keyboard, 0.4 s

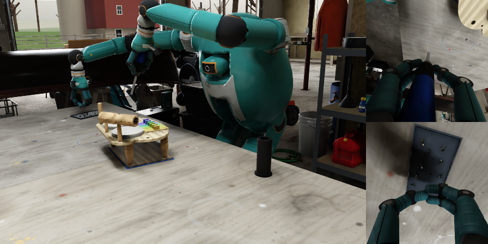R -495 335 1540, -1 100 1, 91 1 -42, 0, tips 0 -6 128, 12 5 130, -12 5 130. L -174 131 1235, -28 87 40, -65 13 -75, 17, tips 0 18 145, 12 -17 146, -12 -16 147. Base. Camera 383, -1 26 96, 100 3 0

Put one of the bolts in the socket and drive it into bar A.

R> a18 f7 w22 e24 z6 thumb 0 -5 1 index 0 4 1 middle 0 4 1 L> x15
